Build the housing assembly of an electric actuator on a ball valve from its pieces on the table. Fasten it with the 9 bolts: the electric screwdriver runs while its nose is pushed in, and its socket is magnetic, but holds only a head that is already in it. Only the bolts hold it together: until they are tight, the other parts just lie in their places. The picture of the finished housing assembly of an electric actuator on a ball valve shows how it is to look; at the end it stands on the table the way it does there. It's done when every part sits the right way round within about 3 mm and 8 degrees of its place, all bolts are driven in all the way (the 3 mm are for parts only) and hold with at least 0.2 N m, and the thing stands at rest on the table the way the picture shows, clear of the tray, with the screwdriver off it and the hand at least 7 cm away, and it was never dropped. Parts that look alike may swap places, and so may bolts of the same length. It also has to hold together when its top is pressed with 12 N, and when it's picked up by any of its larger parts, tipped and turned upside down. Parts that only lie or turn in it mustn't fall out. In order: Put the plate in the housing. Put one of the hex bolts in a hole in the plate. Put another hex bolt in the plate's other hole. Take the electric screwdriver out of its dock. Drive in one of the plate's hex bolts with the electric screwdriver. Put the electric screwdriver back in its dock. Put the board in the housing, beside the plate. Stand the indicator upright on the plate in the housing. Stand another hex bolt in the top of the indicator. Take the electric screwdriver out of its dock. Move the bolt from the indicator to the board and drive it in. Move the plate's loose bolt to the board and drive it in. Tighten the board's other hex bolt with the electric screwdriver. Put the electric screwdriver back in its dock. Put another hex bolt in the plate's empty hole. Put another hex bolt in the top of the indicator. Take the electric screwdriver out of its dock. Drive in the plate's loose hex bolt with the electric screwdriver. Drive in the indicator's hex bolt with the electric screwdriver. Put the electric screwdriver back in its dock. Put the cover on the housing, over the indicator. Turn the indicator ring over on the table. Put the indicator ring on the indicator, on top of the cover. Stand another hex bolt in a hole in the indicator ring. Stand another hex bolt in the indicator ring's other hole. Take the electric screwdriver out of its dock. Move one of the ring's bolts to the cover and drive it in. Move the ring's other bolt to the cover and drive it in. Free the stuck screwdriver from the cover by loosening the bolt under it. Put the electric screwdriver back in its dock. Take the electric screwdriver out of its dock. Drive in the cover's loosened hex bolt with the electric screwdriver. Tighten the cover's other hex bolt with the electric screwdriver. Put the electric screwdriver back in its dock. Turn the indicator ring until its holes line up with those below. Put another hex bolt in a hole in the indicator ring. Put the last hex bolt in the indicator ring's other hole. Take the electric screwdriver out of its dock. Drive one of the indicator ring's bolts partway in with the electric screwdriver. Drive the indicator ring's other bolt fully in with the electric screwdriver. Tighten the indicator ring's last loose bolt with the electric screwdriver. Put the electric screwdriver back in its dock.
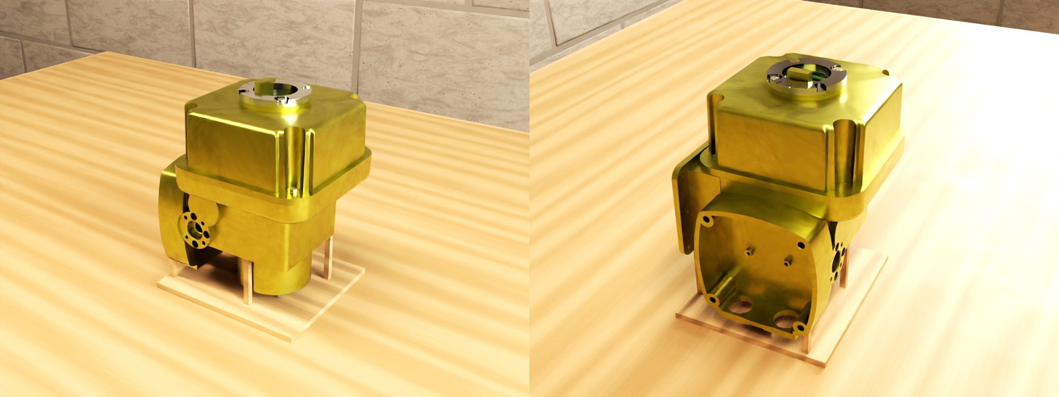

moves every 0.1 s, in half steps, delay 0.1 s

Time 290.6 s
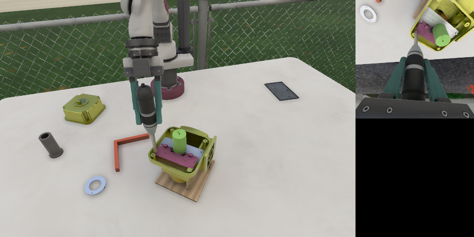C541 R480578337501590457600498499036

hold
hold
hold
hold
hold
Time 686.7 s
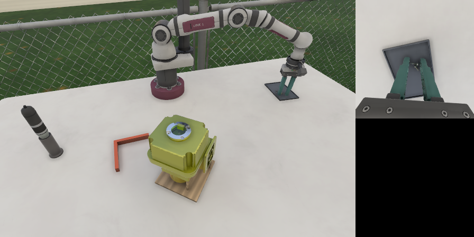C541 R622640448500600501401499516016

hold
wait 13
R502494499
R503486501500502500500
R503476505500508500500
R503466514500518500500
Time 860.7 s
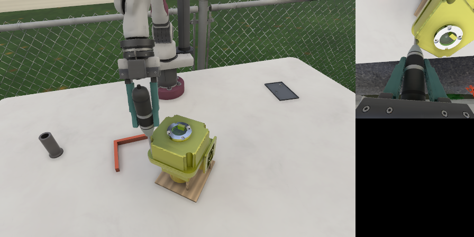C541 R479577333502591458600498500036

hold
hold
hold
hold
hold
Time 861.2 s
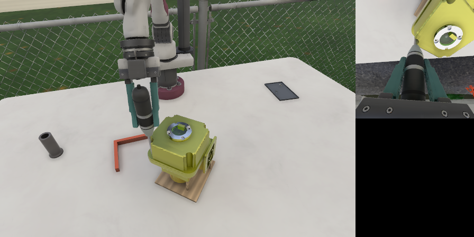C541 R479577333502591458600498500036

hold
hold
hold
hold
hold
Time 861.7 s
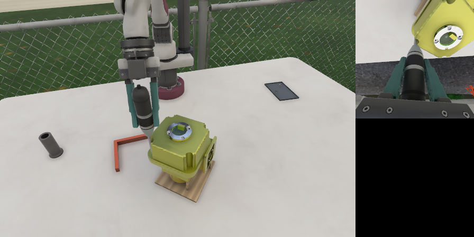C541 R479577333502591458600498500036

R501502502
hold
R501502502
R501502502
hold
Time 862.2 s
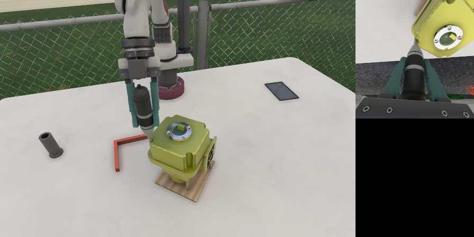C541 R479577334502591458600498500036

hold
R501502502
hold
hold
hold
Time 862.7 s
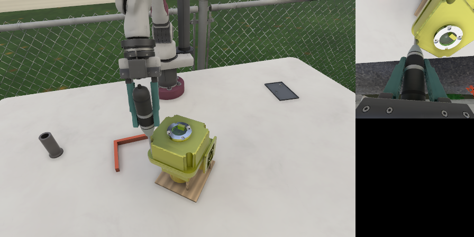C541 R479577334502590457600498500036

hold
hold
R501500502
hold
R500498500
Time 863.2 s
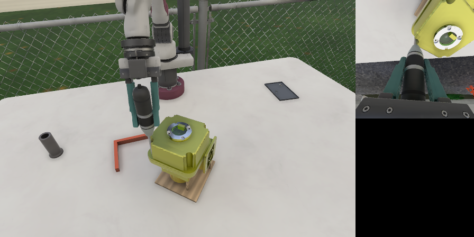C541 R479577334502591458600498500036

R500496500
R500494500
hold
hold
R501492502
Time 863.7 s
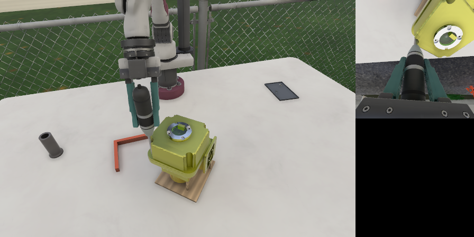C541 R479577333502591458600498500036

hold
hold
hold
hold
hold
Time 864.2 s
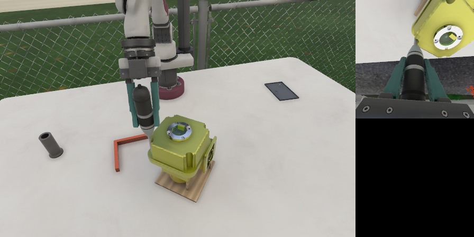C541 R479577333501591458600499500036

hold
hold
hold
hold
hold
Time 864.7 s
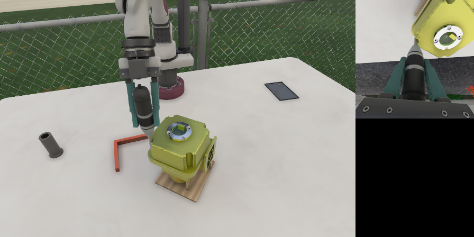C541 R479577333501591458600498500036

hold
hold
hold
hold
hold
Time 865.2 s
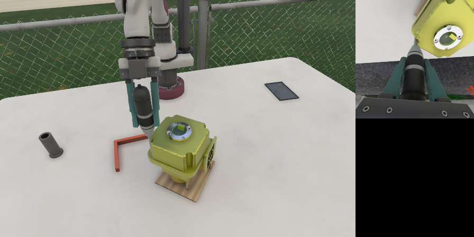C541 R479577333501591458600499500036

hold
hold
hold
hold
hold
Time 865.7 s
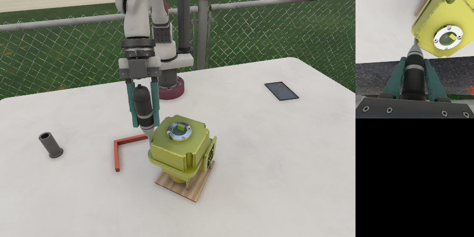C541 R479577333501591458600499500036

hold
hold
hold
hold
hold
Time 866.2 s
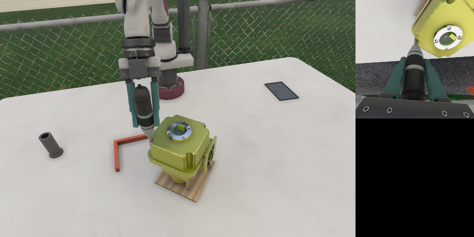C541 R479577333501591458600499500036

hold
hold
hold
hold
hold
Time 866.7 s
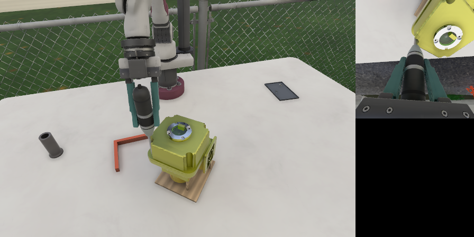C541 R479577333501591458600498500036

hold
hold
hold
hold
hold
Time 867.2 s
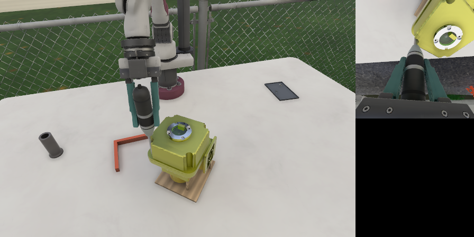C541 R479577333501591458600499500036

hold
hold
hold
hold
hold
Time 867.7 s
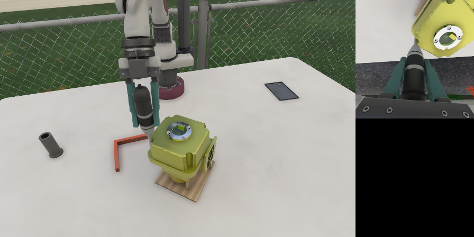C541 R479577333501591458600499500036

hold
hold
hold
hold
R500494500
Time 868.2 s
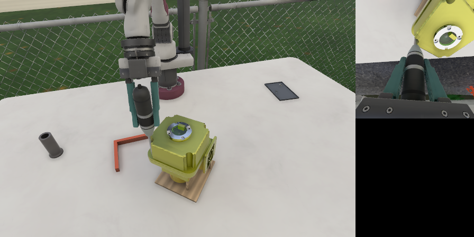C541 R479577333501591458600499500036

hold
hold
R500494500501498502500
R502494499501494502500
R502494499500492500500
